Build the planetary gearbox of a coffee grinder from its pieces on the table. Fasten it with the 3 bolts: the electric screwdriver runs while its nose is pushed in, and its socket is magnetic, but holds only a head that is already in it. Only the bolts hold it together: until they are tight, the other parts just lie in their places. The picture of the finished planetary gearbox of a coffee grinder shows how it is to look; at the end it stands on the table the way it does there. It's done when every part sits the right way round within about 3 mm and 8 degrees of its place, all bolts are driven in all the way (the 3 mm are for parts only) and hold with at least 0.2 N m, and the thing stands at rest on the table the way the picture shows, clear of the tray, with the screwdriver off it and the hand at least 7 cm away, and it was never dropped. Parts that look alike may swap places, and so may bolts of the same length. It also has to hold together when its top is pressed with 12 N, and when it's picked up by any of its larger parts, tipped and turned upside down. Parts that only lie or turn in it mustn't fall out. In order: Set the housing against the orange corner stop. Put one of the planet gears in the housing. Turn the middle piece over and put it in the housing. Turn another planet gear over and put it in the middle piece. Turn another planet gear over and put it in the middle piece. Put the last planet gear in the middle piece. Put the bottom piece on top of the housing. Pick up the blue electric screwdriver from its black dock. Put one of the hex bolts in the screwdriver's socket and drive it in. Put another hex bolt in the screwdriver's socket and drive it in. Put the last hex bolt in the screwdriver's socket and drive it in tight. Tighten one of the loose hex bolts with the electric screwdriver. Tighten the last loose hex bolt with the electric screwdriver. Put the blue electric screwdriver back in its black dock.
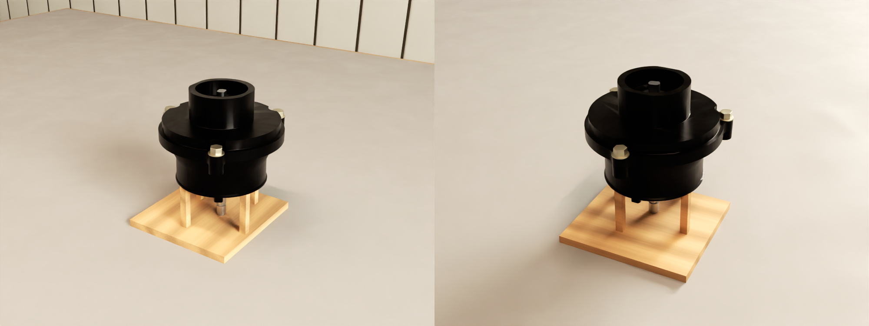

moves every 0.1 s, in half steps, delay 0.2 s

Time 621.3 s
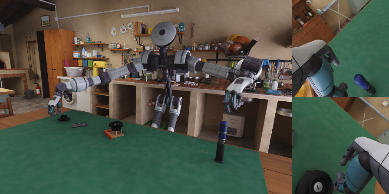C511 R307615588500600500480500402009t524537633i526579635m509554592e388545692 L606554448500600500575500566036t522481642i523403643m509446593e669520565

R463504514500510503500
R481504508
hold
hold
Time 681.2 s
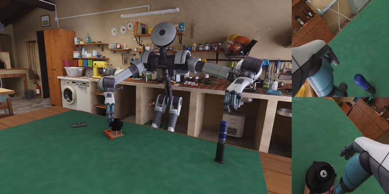C511 R439593529500600499516499401115t521490653i534625655m509626655e402558662 L606554448500600500575500566036t522481642i523403643m509446593e669520565

R523518510502484499500
R516534505502490499500
R507550502e506512505
R502552499500498500500
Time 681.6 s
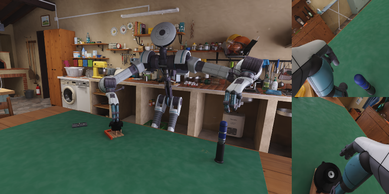C511 R445595531499600500529500404115t521490653i534626655m509626655e402558662 L606554448500600500575500566036t522481642i523403643m509446593e669520565

R499540498
R503530498
R504518499
R504508499
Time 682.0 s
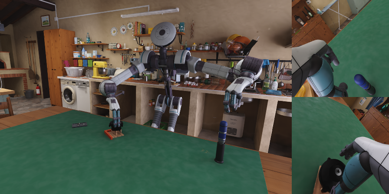C511 R446605531500600500531500405115t521490653i534626655m509626655e404561663 L606554448500600500575500566036t522481642i523403643m509446593e669520565

R506502501
R506500501
R506500501
R506500501
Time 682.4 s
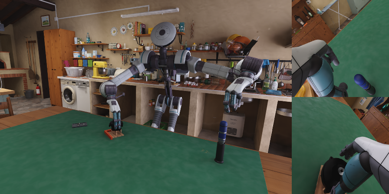C511 R447607531500600500531500405116t521490653i534626655m509626655e405563663 L606554448500600500575500566036t522481642i523403643m509446593e669520565

R506500501
hold
hold
hold
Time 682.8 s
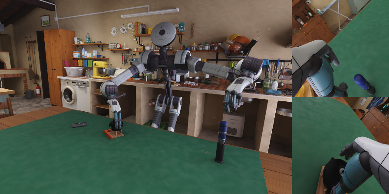C511 R448607531500600500531500405116t521489653i534626655m509626655e405563663 L606554448500600500575500566036t522481642i523403643m509446593e669520565

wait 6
Rt501501501
hold
hold
Rt502502501
hold
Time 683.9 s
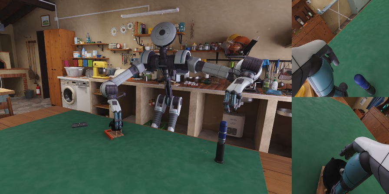C511 R448607531500600500531500405117t521489653i534626655m509626655e405563663 L606554448500600500575500566036t522481642i523403643m509446593e669520565

Rt501501501
hold
Rt499500500
hold
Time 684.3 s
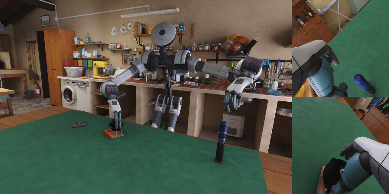C511 R448607531499600500531500405115t522490653i534626655m509626655e405563663 L606554448500600500575500566036t522481642i523403643m509446593e669520565

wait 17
R498500501
R495498504
R491490505
R490480503
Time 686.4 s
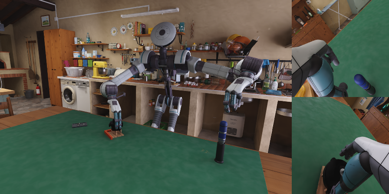C511 R448607531500600500531500405116t521490653i534626655m509626655e405563663 L606554448500600500575500566036t522481642i523403643m509446593e669520565

R493460501
R496444498t500501500i500499500m500499500
R491444492t500505500i500496500m500495500
R486458485t500508500i500492500m500492500
